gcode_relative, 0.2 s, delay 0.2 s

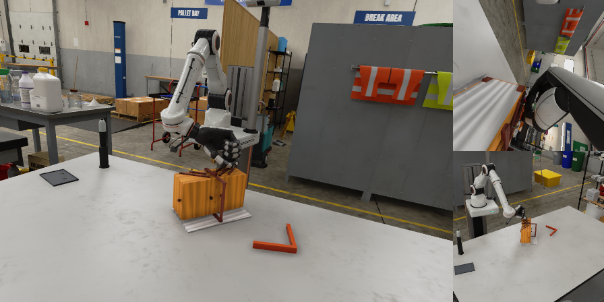R 457 378 162, 11 85 -52, -99 12 0, 0, tips 24 55 154, 27 76 156, 9 62 101, -14 58 89, -30 56 81. Base. Camera 1247 837 503, -81 -51 -30, -56 82 10

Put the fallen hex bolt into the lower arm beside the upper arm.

G91 G1 X-0.7 Y-0.8 Z-0.4 A3.3 B-0.3 C0.0 S0.5
